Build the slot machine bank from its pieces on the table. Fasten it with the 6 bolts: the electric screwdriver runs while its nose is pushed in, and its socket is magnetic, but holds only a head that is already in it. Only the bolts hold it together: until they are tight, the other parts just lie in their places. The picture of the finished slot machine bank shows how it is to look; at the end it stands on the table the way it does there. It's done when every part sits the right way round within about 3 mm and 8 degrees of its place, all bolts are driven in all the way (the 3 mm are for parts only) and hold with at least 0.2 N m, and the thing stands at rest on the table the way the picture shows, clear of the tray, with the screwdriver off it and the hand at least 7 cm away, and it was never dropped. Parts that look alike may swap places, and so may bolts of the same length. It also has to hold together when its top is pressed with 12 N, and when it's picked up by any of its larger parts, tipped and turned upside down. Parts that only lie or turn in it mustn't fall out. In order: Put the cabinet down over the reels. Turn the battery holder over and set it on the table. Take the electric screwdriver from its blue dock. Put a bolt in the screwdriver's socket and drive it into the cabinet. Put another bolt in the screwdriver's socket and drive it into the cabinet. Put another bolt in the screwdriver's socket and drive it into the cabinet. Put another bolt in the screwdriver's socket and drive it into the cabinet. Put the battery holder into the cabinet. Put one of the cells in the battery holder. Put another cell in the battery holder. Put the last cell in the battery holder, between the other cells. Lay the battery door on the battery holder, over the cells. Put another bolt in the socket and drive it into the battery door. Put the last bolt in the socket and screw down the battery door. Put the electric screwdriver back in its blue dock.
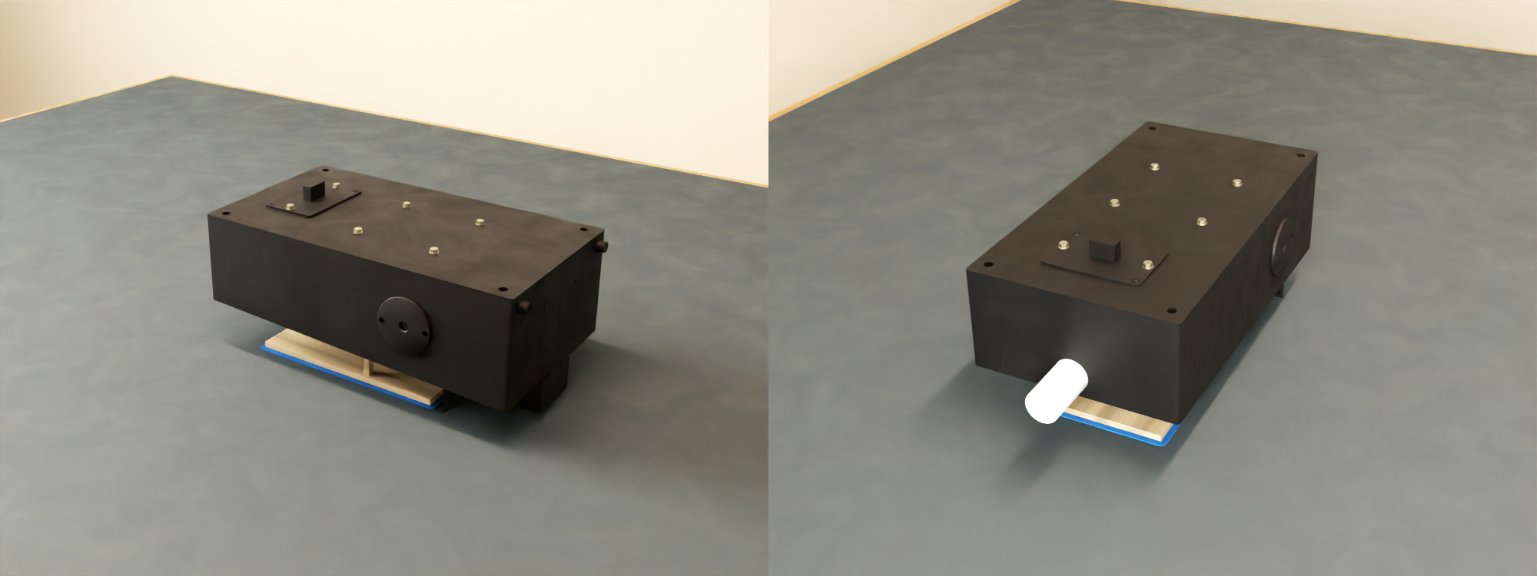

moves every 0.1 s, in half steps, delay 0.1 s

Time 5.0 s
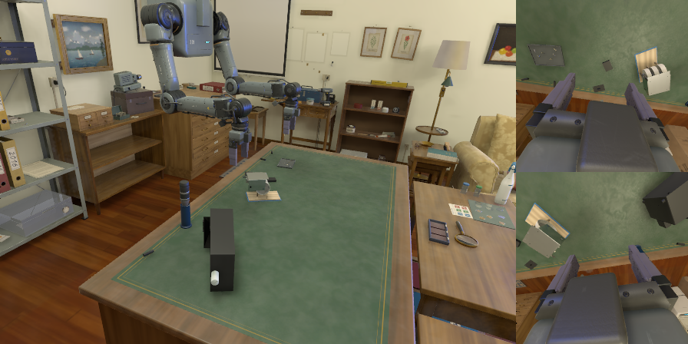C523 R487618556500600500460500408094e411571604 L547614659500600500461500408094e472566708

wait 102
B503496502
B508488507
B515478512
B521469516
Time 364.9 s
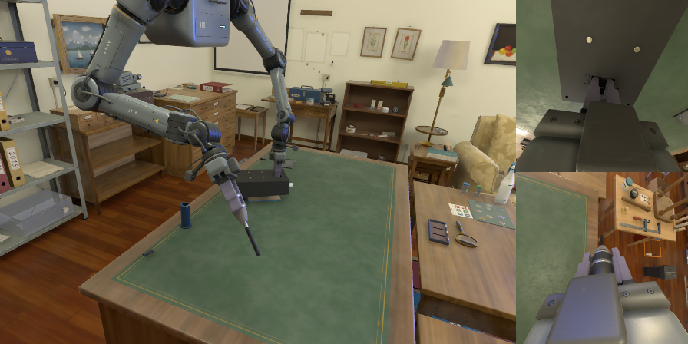C523 R494600424547571447480450416037e385543482 L532658610500600499484501599011e522526654

hold
hold
hold
hold
L502500499500500500504
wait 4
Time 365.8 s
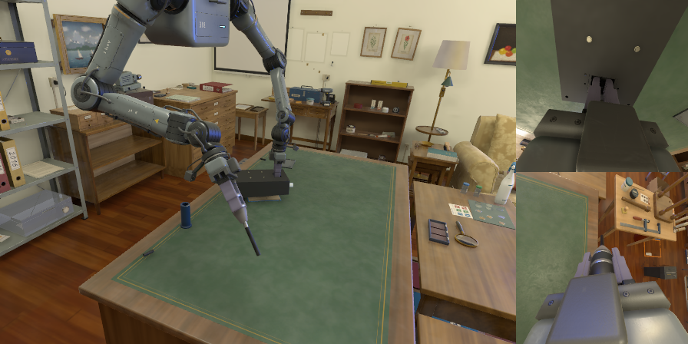C523 R494599424547571447480450416037e385543482 L532658610500600500484500599015e522526653

L500500500500500500497
hold
hold
L499500498500500500507
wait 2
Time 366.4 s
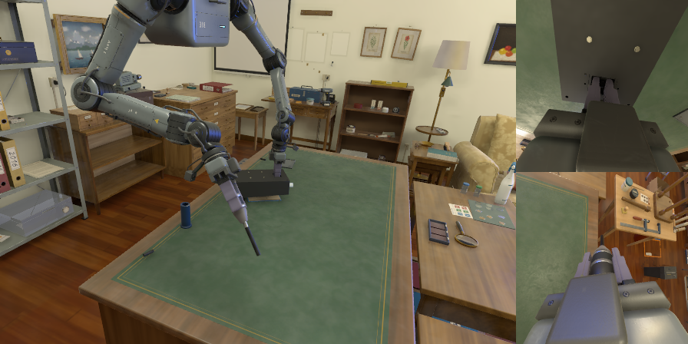C523 R494599424547571447480450416037e385543482 L532658610500600500484500599012e522526653

L500502500
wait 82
L500494500
L500480500
L502466499
L502456499
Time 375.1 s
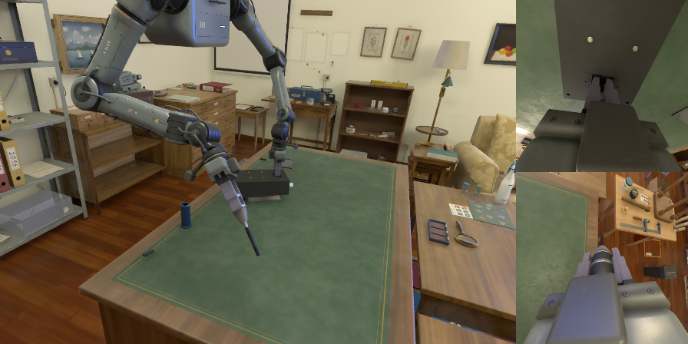C523 R494599424547571447480450416037e385544482 L532655610500600500484500599012e522525655

L500456500e511470521
L500464500
L500476500
hold
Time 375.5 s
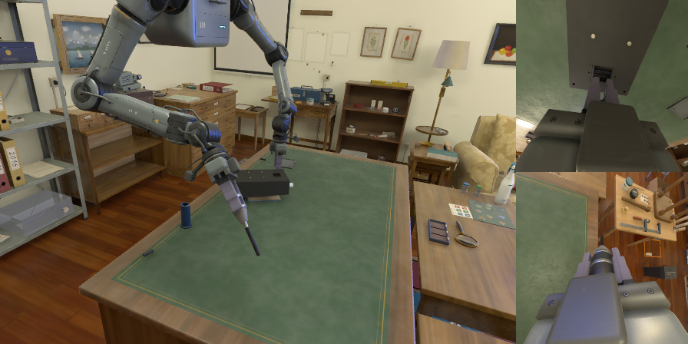C523 R494599424547571447480450416037e385544482 L533646610500600500484500599012e524519659

hold
hold
hold
B500498500
B500492500
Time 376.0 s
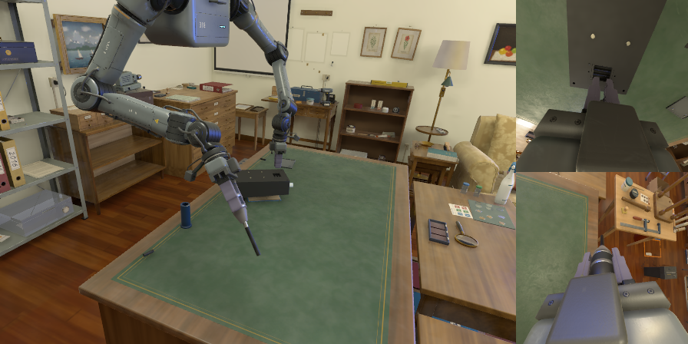C523 R494600424547571447480450416037e385544482 L532645610500600500484500599012e524518660

B500481500
B500469499
B500459499
B499451499
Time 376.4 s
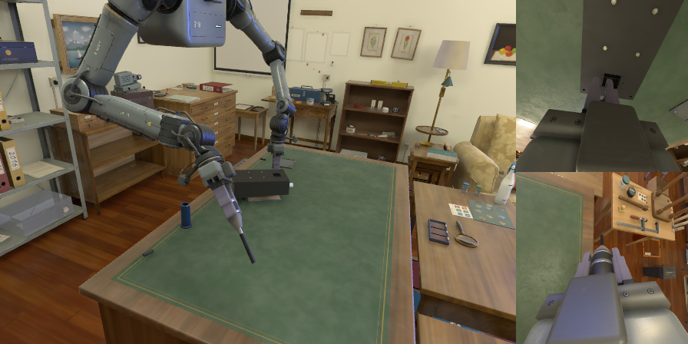C523 R490600415547571447480450416037e382544475 L529645600500600500484500599012e521518653

B499445500
B500440499
L501500497 B500437499
B499436499
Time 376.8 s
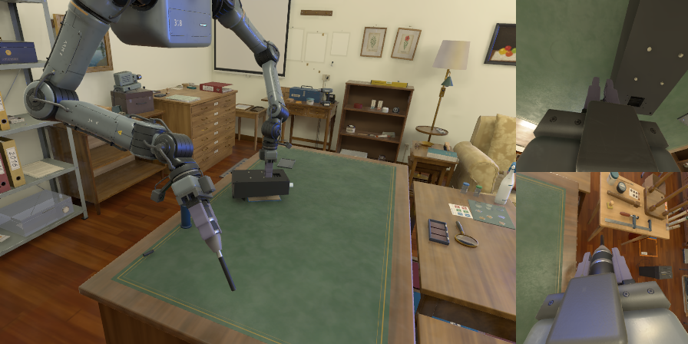C523 R480600391547571447480450416037e372544453 L519645577500600500485500599012e511518630

B499437499
B500440499
B500445499
B500453500
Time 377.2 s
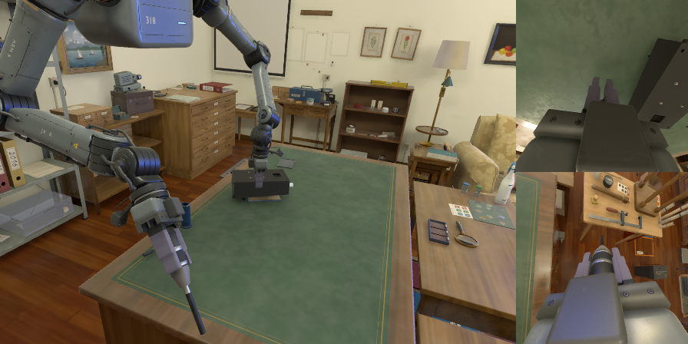C523 R468599365547571447479450416037e360544427 L508645551500600499485500599012e501519604

B499461500
B499471499
B500482499
B500492500
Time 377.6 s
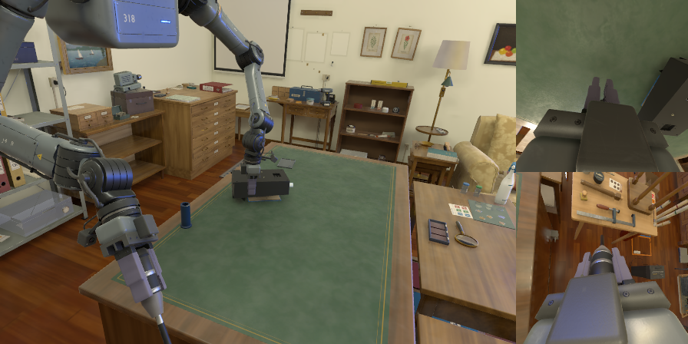C523 R461599351547571447479450416037e353544411 L501646536500600500485500599012e493519587

hold
hold
hold
hold
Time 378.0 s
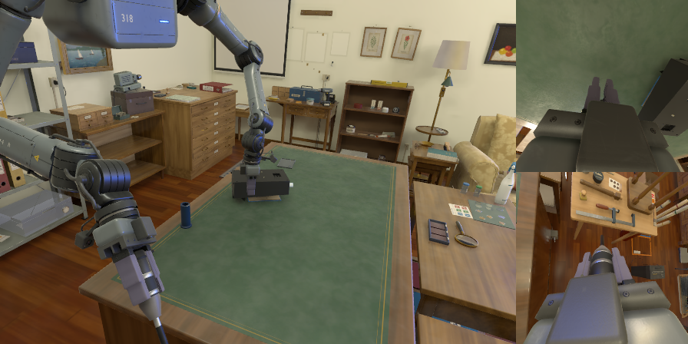C523 R461600350547571447479450416037e352544409 L501645536500600500485500599012e493519586

hold
hold
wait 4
R500506500 L500508500
R500522500e500524500 L500524500e500524500
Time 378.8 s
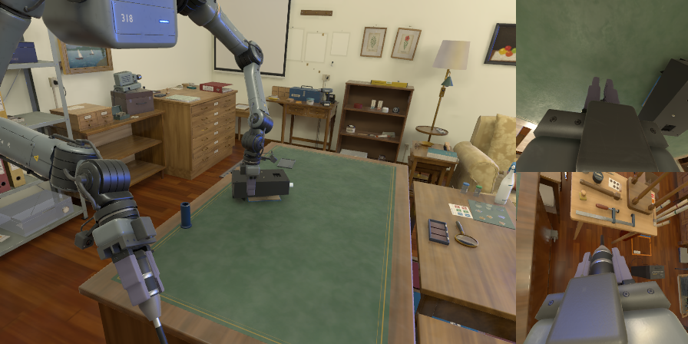C523 R461600350547571447479450416037e352544409 L501646535500600500485500599012e493519585

R500536500e500542500 L499538498e501540502
R498540501e497548499 L500540500e502544504
R500530500e497538499 L503532501e502536504
R500518500 L500520500
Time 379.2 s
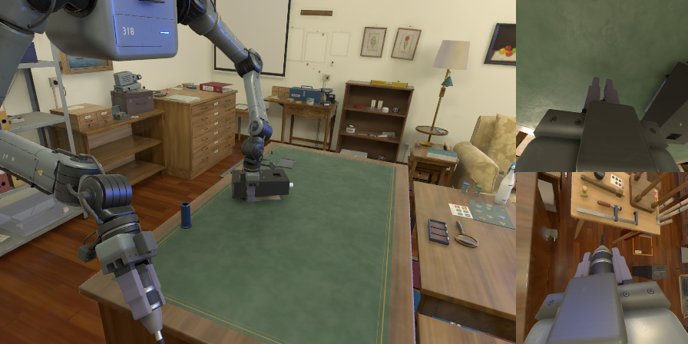C523 R461608350547571447479450416037e352551409 L501654535500600500485500599012e493526585

hold
hold
hold
hold
hold
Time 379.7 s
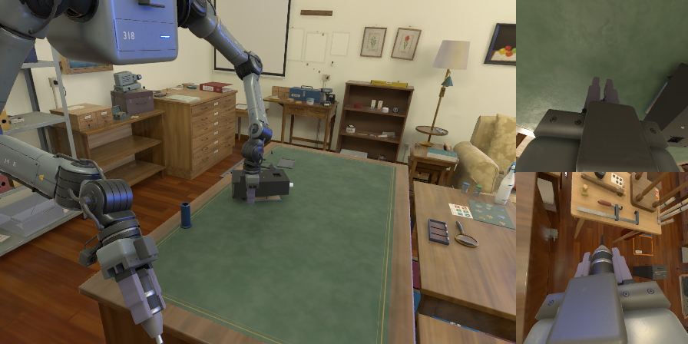C523 R461609350547571447479450416037e352553409 L501655535500600500485500599012e492528585

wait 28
L498502496500500500540
L482504488500506500500
L460506478500512500500
R499498498 L437510466500518500500
L423514457500522500500
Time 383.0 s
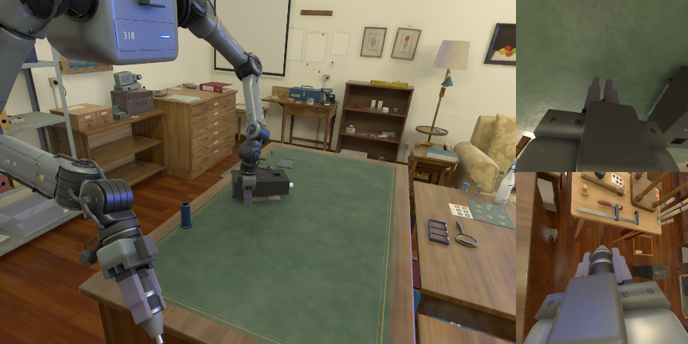C523 R461609350547571447479450416037e352553409 L496656533500600500490500599016e492530584

L415516449500524500500
L414516452500524500500
L414514452500524500500
L413514450500526500500
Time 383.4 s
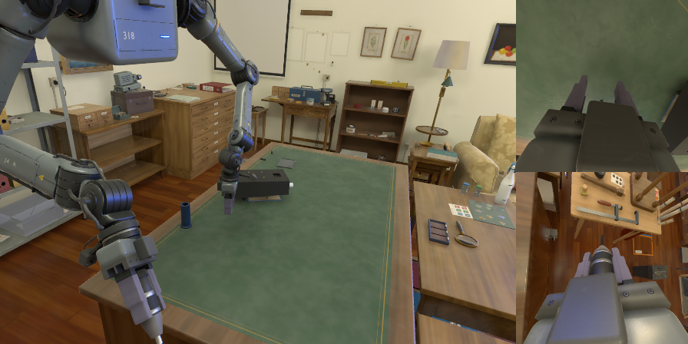C523 R461609350547571447479450416037e352553409 L478659523499600500508500600052e489537579

L413514450500526500500
L414514452500526500500
L412514453500526500500
L411514451500526500500
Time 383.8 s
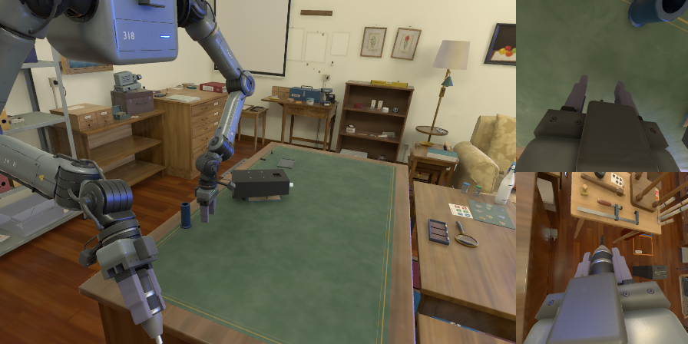C523 R461609350547571447479450416037e352553409 L459663512499600500528500596052e485545571

L413514450500524500500
L415512449500524500500
L413512450500526500500
L412512448500526500500
